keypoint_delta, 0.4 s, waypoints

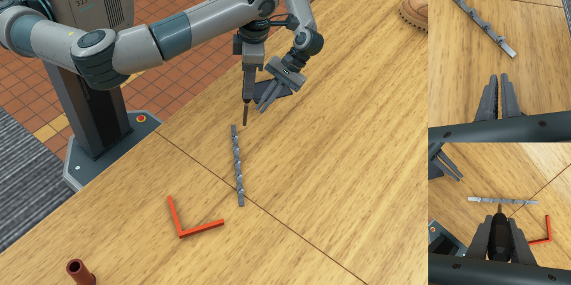R 90 708 721, 0 100 0, -4 0 -100, 28. L 161 955 884, -49 82 -29, -78 -27 56, 7. Base. Camera 1020, 0 79 61, 100 0 0

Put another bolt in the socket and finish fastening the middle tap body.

R499498501502501490503500507 L524487568559538530578536553 B500500500
